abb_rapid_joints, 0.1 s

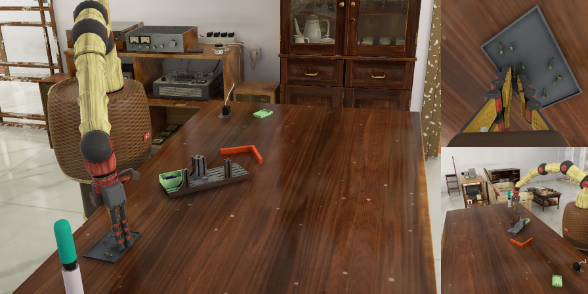R joints 62 59 26 41 8 51 57, 438 -687 24, 13 1 -99, -82 57 -10, 10. Torso joints 247. Base. Camera 1089 -1768 809, -29 87 -39, 95 30 -4
MoveAbsJ [61.8,59.1,25.9,40.6,8.4,51.4,57.3], vmax, fine, tool0;
g_MoveTo 9.5;
Set_torso [246.7];
Set_base [0.0,0.0,0.0];

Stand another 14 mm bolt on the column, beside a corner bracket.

MoveAbsJ [61.9,58.7,26.3,40.9,8.7,50.8,57.0], vmax, fine, tool0;
g_MoveTo 12.6;
Set_base [0.0,-0.1,0.0];
